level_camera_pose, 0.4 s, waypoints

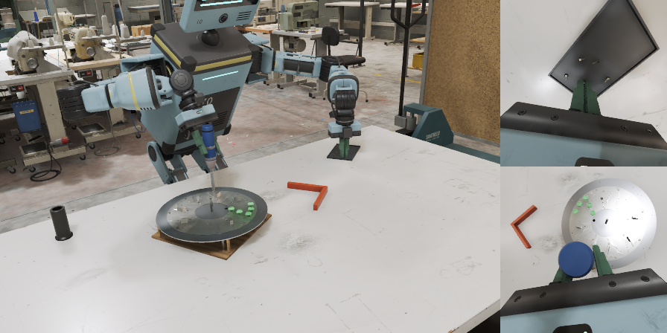R -144 453 1212, 34 86 -37, -74 0 -67, 34. L 316 630 1554, 0 100 0, 99 0 10, 3. Base. Camera 645, -2 39 92, 100 6 0
R464613553534586463426500433034 L579658638500600500599500510003 B500500500

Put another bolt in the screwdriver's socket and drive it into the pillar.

R464613553534586463426500433000 L579658638500600500599500510000
